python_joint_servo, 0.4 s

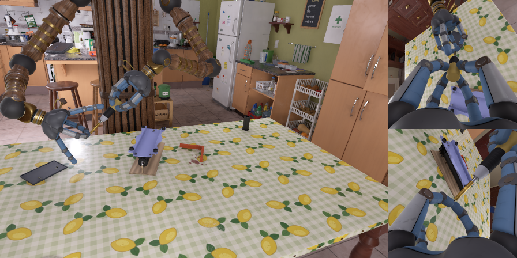R joints 86 42 -97 87 103 -77 -8, 568 -263 916, 6 87 -49, 99 -1 10, 0, tips 0 -8 162, 135 0 167, 1 8 162, -136 0 166. L joints 44 42 -93 114 59 -60 82, 561 -141 1038, 11 -73 -67, -95 -27 13, 24, tips 0 27 177, 22 -1 178, 0 -16 177, -20 -1 177. Torso joints 498. Base. Camera 1577 -232 1394, -83 37 -42, 38 92 6
right.servo_j([1.503, 0.726, -1.695, 1.516, 1.800, -1.338, -0.135])
right.gripper.move(0.000)
right.move_thumb(0.000, -0.008, 0.162)
right.move_index(0.135, 0.000, 0.167)
right.move_middle(0.001, 0.008, 0.162)
right.move_ring(-0.136, 0.000, 0.166)
left.servo_j([0.770, 0.740, -1.615, 1.995, 1.023, -1.049, 1.424])
left.gripper.move(0.024)
left.move_thumb(0.000, 0.027, 0.177)
left.move_index(0.022, -0.001, 0.178)
left.move_middle(0.000, -0.016, 0.177)
left.move_ring(-0.020, -0.001, 0.177)
torso.move(0.498)
base.move(0.000, 0.000, 0.000)

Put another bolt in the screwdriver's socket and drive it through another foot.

right.move_thumb(0.000, -0.007, 0.161)
right.move_middle(0.000, 0.007, 0.161)
right.move_ring(-0.135, 0.000, 0.166)
left.servo_j([0.795, 0.745, -1.616, 2.012, 1.040, -1.057, 1.411])
left.gripper.move(0.009)
left.move_thumb(-0.003, -0.008, 0.153)
left.move_index(-0.015, 0.011, 0.151)
left.move_middle(0.000, 0.006, 0.162)
left.move_ring(0.017, 0.009, 0.151)
